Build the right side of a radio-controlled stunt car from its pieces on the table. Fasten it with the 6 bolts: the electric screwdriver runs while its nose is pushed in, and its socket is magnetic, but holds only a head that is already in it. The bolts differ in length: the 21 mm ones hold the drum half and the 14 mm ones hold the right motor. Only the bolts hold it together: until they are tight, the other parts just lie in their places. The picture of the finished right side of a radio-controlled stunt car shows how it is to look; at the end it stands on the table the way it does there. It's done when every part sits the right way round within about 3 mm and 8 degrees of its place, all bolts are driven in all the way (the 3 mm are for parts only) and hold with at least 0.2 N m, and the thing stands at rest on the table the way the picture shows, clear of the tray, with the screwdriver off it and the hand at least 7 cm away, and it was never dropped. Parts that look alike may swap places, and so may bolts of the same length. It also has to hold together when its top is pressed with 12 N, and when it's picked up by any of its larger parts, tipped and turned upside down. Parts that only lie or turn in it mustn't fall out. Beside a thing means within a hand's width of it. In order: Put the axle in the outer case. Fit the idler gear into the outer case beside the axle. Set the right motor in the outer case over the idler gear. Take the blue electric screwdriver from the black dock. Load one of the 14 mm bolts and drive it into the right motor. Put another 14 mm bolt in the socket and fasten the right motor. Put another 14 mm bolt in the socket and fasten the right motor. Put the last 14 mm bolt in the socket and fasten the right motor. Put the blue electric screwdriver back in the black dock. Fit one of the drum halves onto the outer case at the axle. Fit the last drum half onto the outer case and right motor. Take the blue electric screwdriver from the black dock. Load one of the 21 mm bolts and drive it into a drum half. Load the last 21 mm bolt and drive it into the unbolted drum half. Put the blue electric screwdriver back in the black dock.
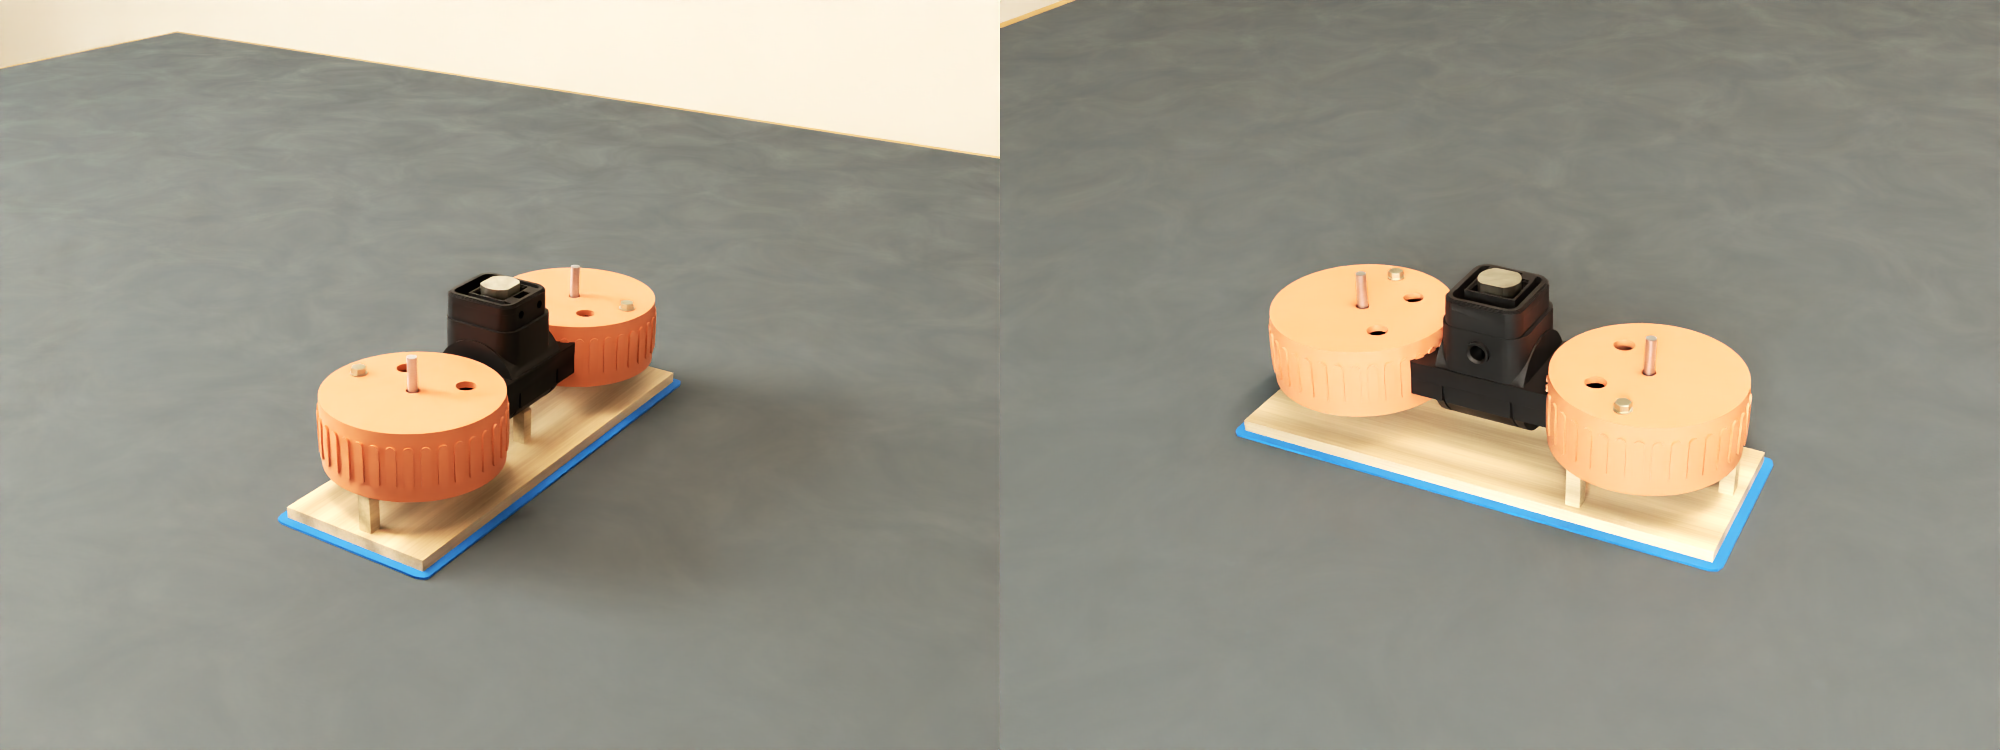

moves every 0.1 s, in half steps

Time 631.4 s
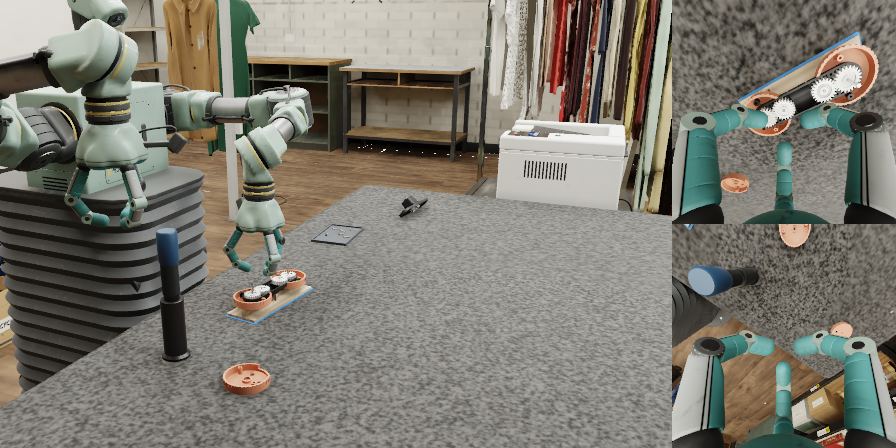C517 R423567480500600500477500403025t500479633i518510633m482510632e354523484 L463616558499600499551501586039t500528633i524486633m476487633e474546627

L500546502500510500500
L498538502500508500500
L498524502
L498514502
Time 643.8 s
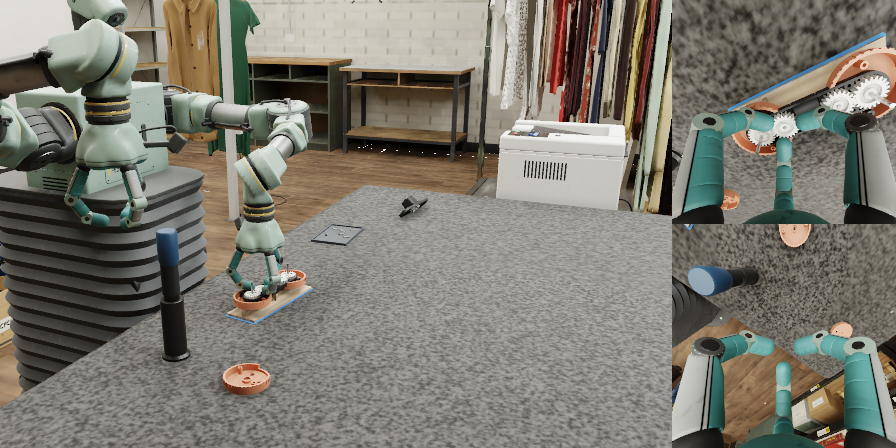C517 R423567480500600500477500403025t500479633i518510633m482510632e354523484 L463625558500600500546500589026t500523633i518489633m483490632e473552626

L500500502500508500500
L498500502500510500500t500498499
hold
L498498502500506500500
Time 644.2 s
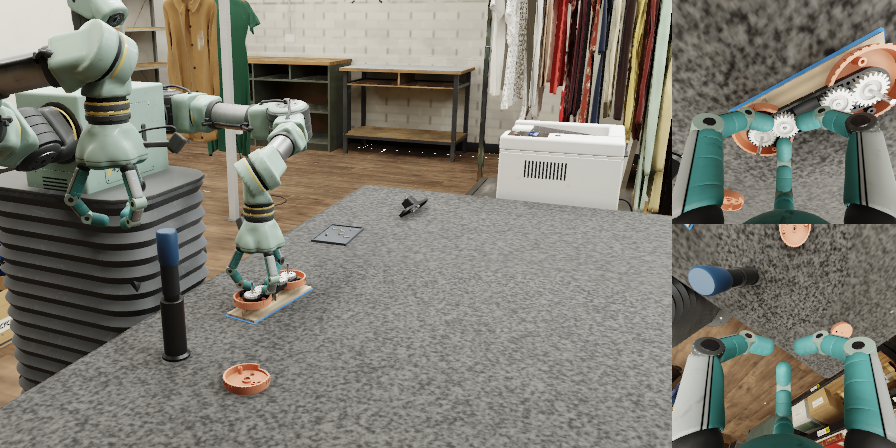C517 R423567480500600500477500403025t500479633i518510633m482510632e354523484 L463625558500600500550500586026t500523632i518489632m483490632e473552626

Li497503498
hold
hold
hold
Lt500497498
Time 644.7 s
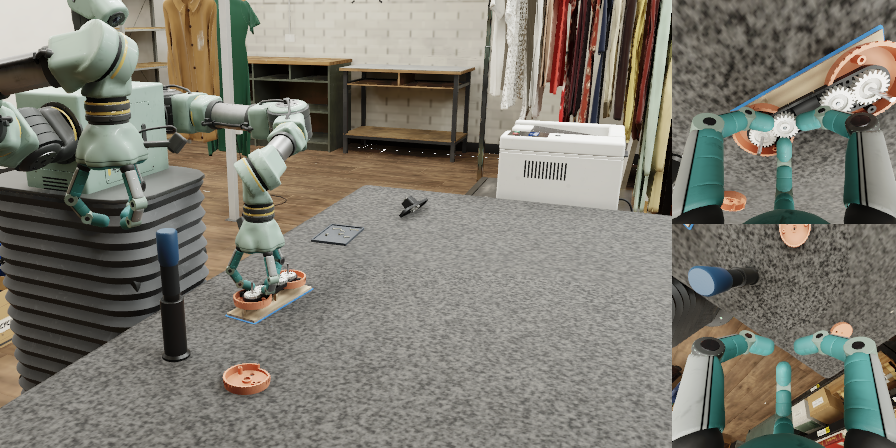C517 R423567480500600500477500403025t500479633i518510633m482510632e354523484 L463625558500600500552500586026t500523633i518490632m483490632e473552626

hold
hold
Lt500498500i498502499m501501500
Lt500499500i499500500m501500500
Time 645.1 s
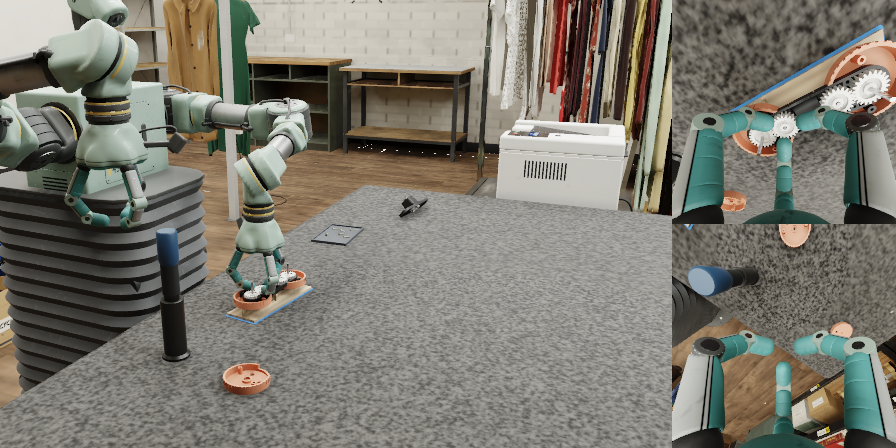C517 R423567480500600500477500403025t500479633i518510633m482510632e354523484 L463625558500600500552500586026t500523633i518490632m483490632e473552626

Lt500501500i501499500m499499500
Lt500503500i503498500m497499500
Lt500505500i504498500m496498500
Li505497500m495497500
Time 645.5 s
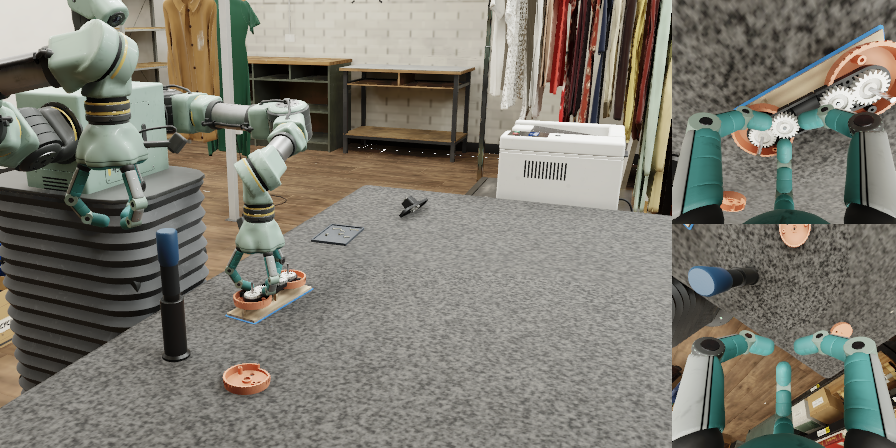C517 R423567480500600500477500403025t500479633i518510633m482510632e354523484 L463625558500600500552500586031t500525633i520488633m481489632e473552626

Li504498500m496497500
hold
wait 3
L500496502
L500490502
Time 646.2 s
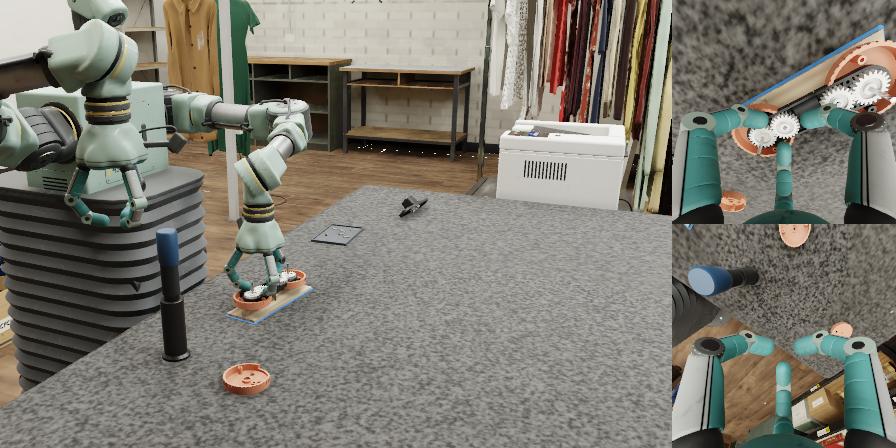C517 R423567480500600500477500403025t500479633i518510633m482510632e354523484 L463625558500600500552500586039t500528633i524486633m477486632e473552626

L500482502
L500468504
L500454504
L500442504
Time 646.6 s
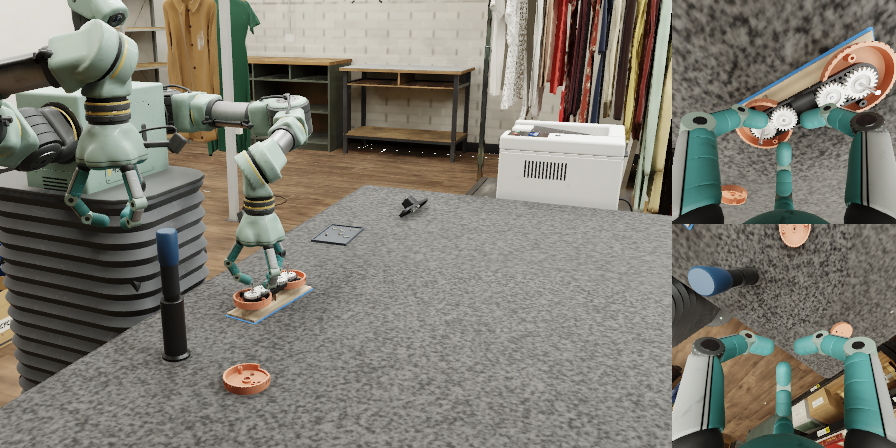C517 R423567480500600500477500403025t500479633i518510633m482510632e354523484 L464621558500600500552500586039t500528633i524486633m477486632e474549626

L500438502
L500442502
L500454504
L498468504
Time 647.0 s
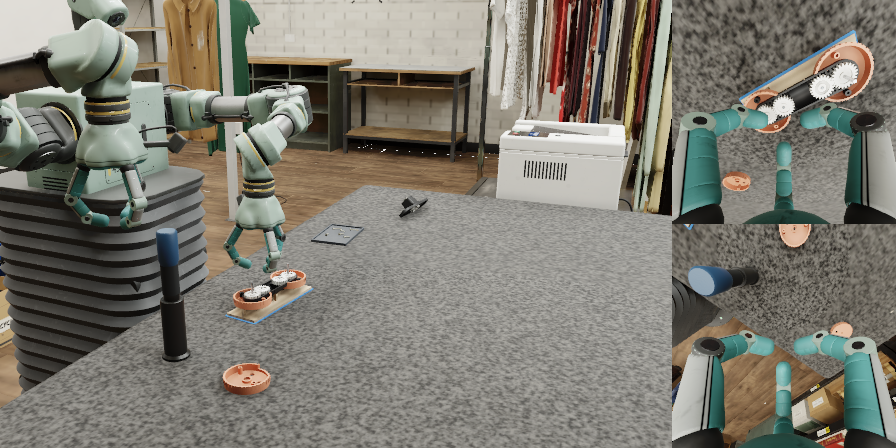C517 R423567480500600500477500403025t500479633i518510633m482510632e354523484 L464613558500600500552500586039t500528633i524486633m477486632e473544627

L498480504
hold
hold
hold
hold
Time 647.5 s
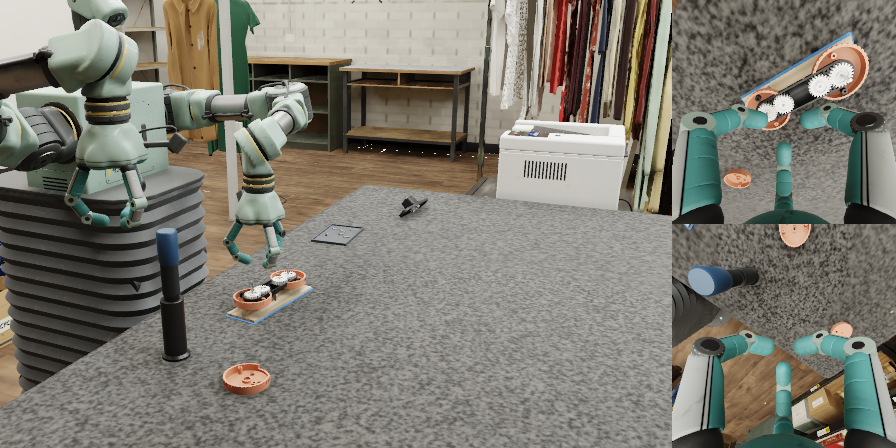C517 R423567480500600500477500403025t500479633i518510633m482510632e354523484 L464611558500600500552500586039t500528633i524486633m477486632e473542627

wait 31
L498500502
L498504502
L498512502498502500500
L496524502
L496534502498504500500
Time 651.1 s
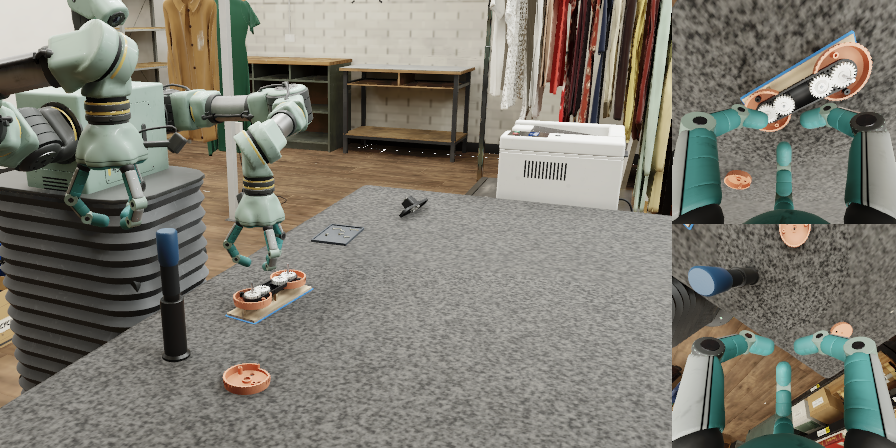C517 R423567480500600500477500403025t500479633i518510633m482510632e354523484 L464613558500600500552501585039t500528633i524486633m477486632e474543627

L496544502
L496546502500504500500
L498542504500504500500
L498534504
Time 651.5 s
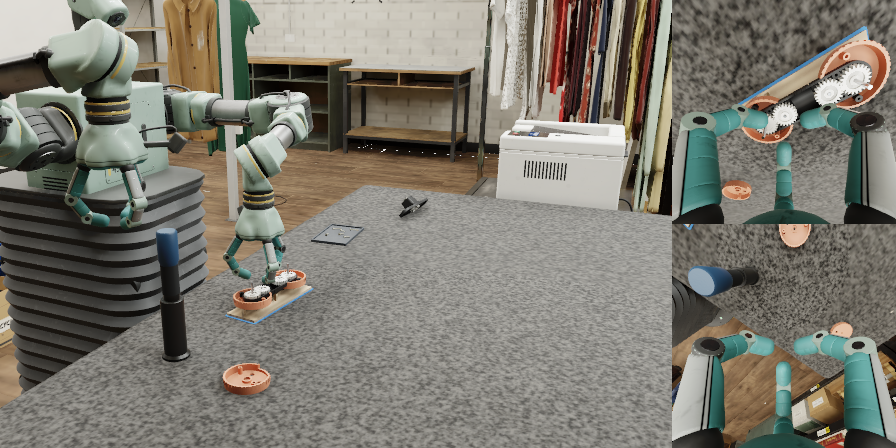C517 R423567480500600500477500403025t500479633i518510633m482510632e354523484 L463620558499600500554501584039t500528633i524486633m477486632e474548627

L500522504
L500514502
hold
hold
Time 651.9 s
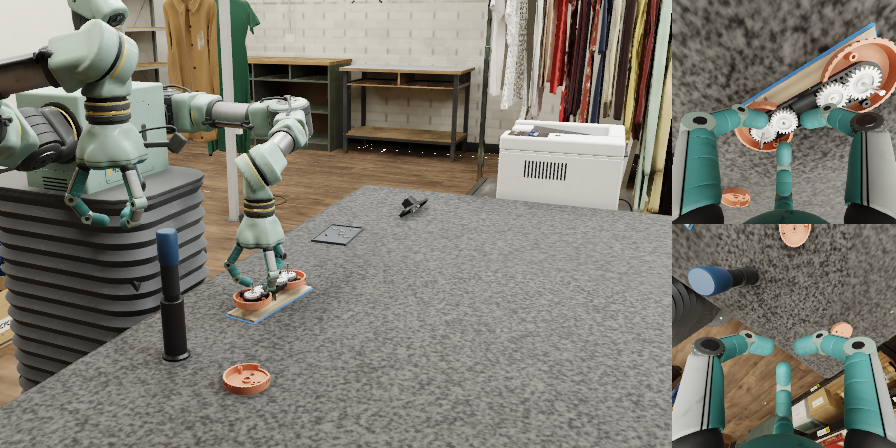C517 R423567480500600500477500403025t500479633i518510633m482510632e354523484 L463623558500600499555501584039t500528633i524486633m477486632e474550627

L498498502
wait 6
L498500502
hold
L498502502
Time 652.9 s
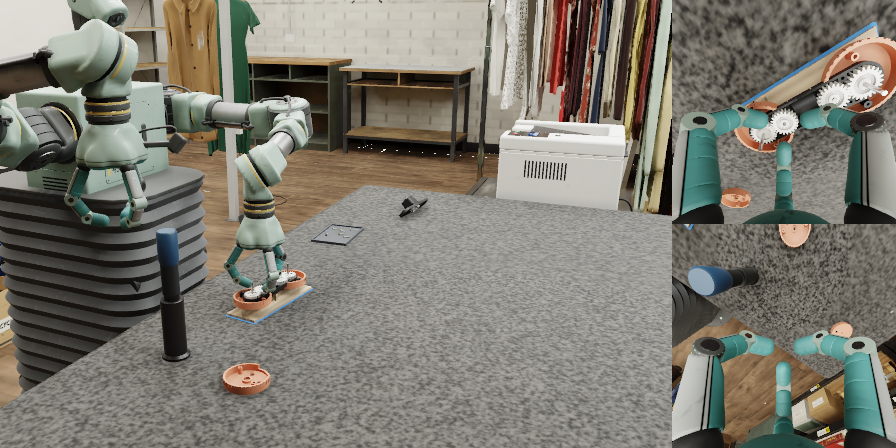C517 R423567480500600500477500403025t500479633i518510633m482510632e354523484 L463624558500600499555501584039t500528633i524486633m477486632e474551627

L498502502
L498504502
hold
L498504502
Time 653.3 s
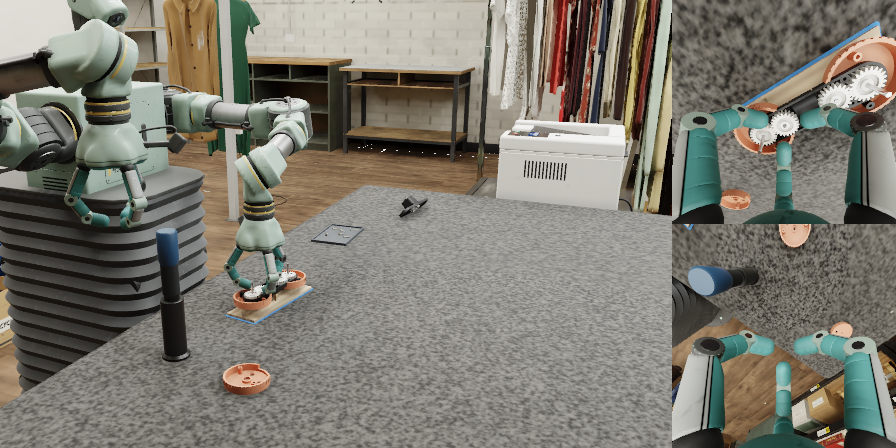C517 R423567480500600500477500403025t500479633i518510633m482510632e354523484 L463624558500600499555501584039t500528633i524486633m477486632e474551627

hold
L500502502
L500502502
L500504502
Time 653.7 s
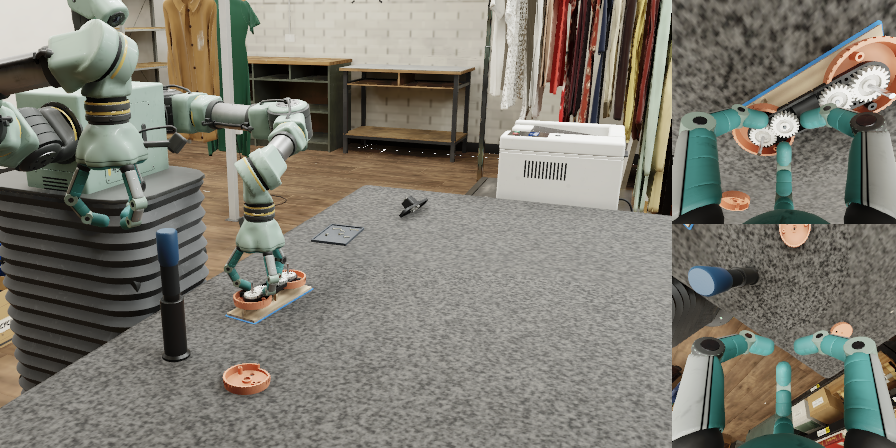C517 R423567480500600500477500403025t500479633i518510633m482510632e354523484 L463625558500600499555501584039t500528633i524486633m477486632e474552626

hold
L498500504
Lt500495500i497502500m502501500
Lt500493500i496502500m504502500
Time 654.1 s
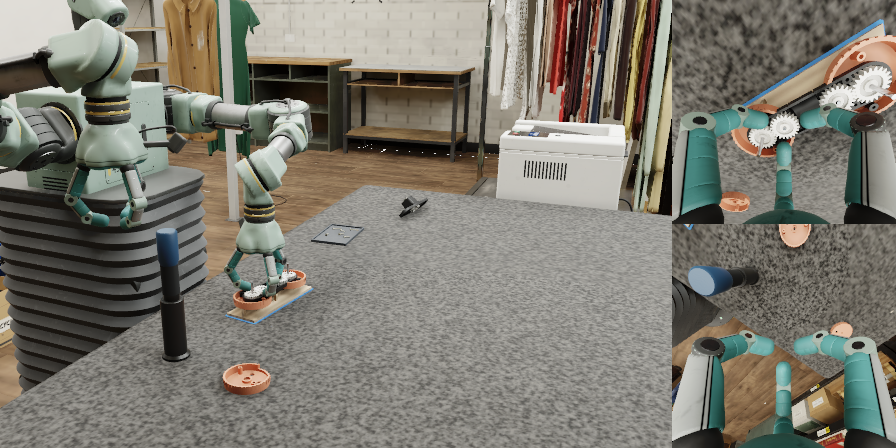C517 R423567480500600500477500403025t500479633i518510633m482510632e354523484 L463626558500600499555501584038t500527633i523486632m477486632e474552626

hold
Lt500496500i496502501m504502501
Lt500502500i496502501m504502501
Li501500500m504502500
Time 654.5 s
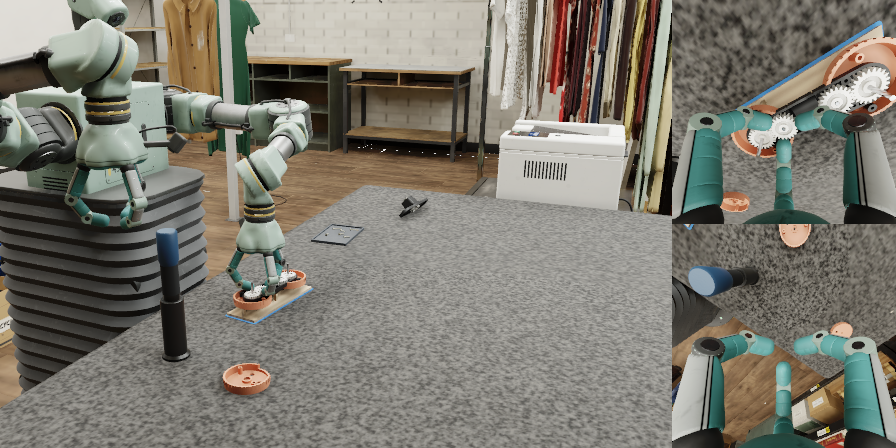C517 R423567480500600500477500403025t500479633i518510633m482510632e354523484 L463625558500600499555501584028t500522633i519489633m481489633e474552627

Lt500501500i500501500m500501500
Lt500498499i497502498m502501498
hold
Lt500497499m502501499
Lt500497499m503502499
hold
hold
hold
Li496502498
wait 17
Lm503501499
hold
hold
L498498502
hold
hold
hold
hold
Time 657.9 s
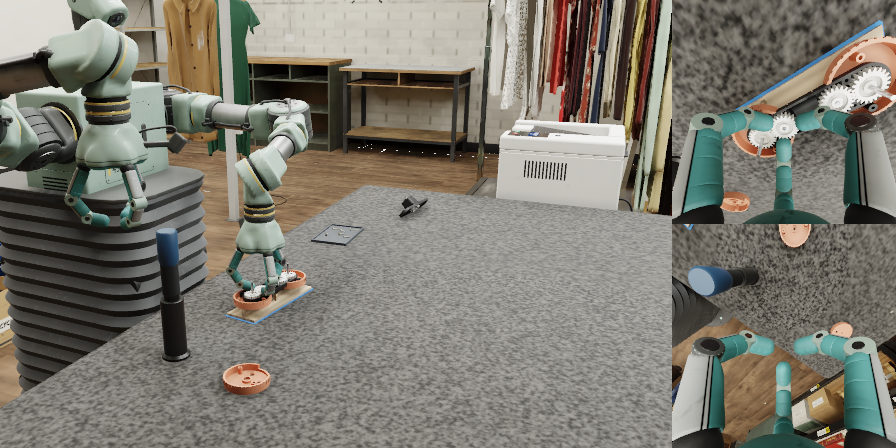C517 R423567480500600500477500403025t500479633i518510633m482510632e354523484 L463626558500600499555501584026t500522633i518489632m483490632e474552627

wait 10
L500498502500498500500
hold
L500498504500494500500
L498498504500492500500
L498498504500490500500
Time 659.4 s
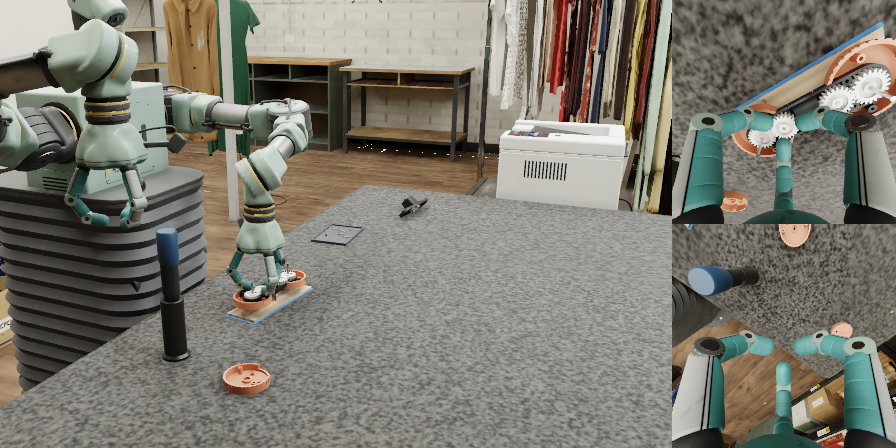C517 R423567480500600500477500403025t500479633i518510633m482510632e354523484 L463626558500600500553501585026t500522632i518489632m483489632e474552627

L498498502500490500500
L498498502500490500500
hold
hold
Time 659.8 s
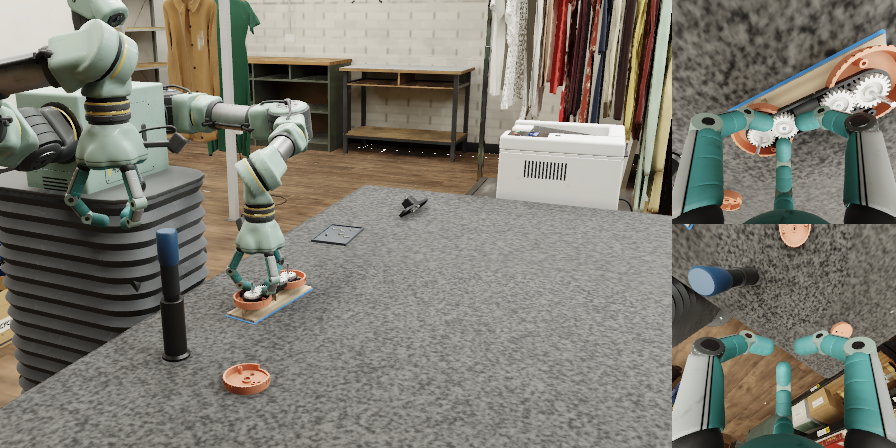C517 R423567480500600500477500403025t500479633i518510633m482510632e354523484 L463626558500600500548500588026t500522632i518489632m483489632e474552627

Lm504502498
hold
hold
hold
Lt500498499
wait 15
Li495502497
hold
Lm503502498
hold
hold
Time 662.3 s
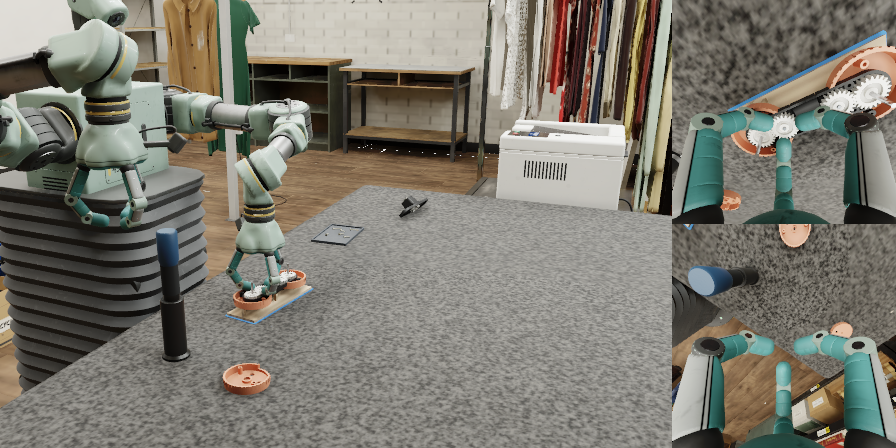C517 R423567480500600500477500403025t500479633i518510633m482510632e354523484 L463626558500600500548500588026t500522632i518489632m483490632e474552626

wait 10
Li496502498
Lt500499500i498501499m502501499
Lt500501500i501500500m499500500
Lt500502500i502499500m498499500
Lt500503500i503498500m497498500
Lt500505500i504497500m496498500
Lm496497500
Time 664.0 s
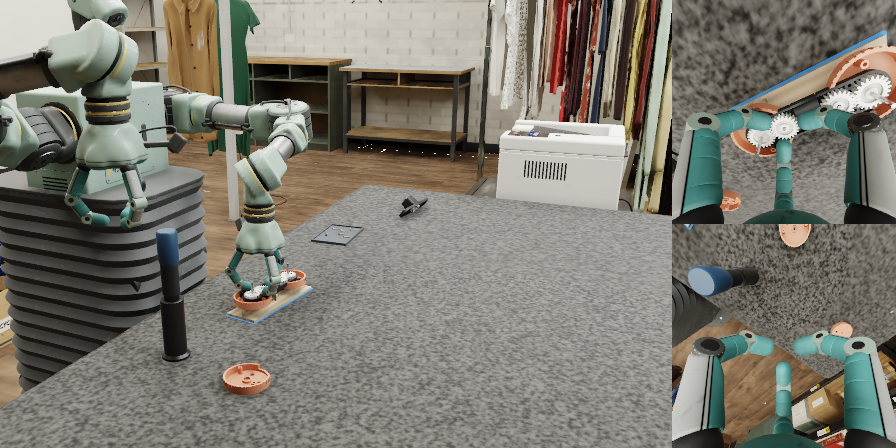C517 R423567480500600500477500403025t500479633i518510633m482510632e354523484 L463626558500600500548500588032t500525633i521488632m480488632e474552626

L498498502t500502500i503499500
Lm498499500
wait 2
L498496502
L498494504
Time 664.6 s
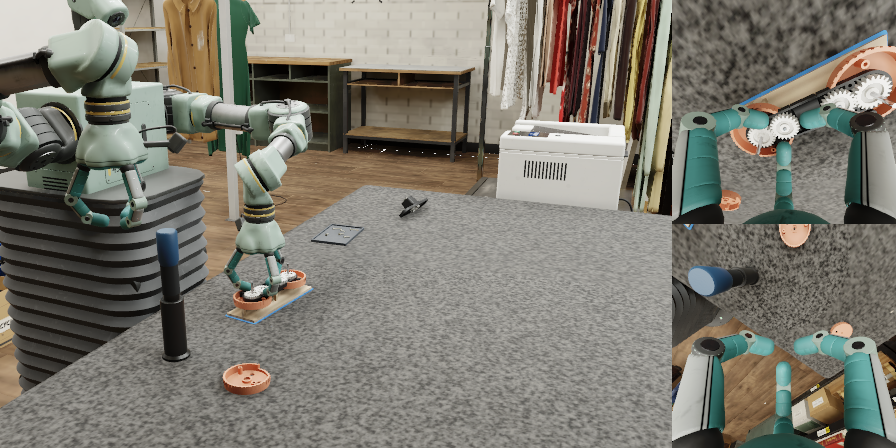C517 R423567480500600500477500403025t500479633i518510633m482510632e354523484 L463626558500600500548500588038t500528633i523487632m477487632e474552626

L498486504
L500476504
L500462504
L500448504m499500501
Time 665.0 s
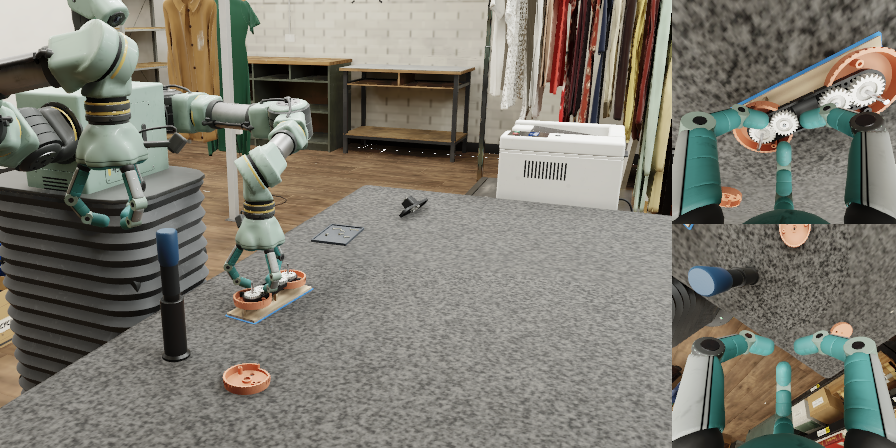C517 R423567480500600500477500403025t500479633i518510633m482510632e354523484 L463623558500600500548500588038t500528633i523487632m477487632e474551627

L500440502
L498436502
L498444502
L498456502
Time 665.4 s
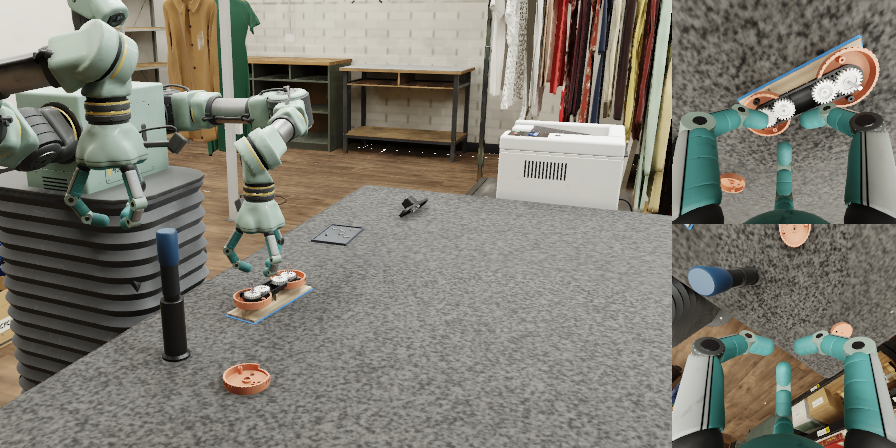C517 R423567480500600500477500403025t500479633i518510633m482510632e354523484 L463614558500600500548501588038t500528633i523487632m476487633e474545627

L498472502
L498484502
hold
hold
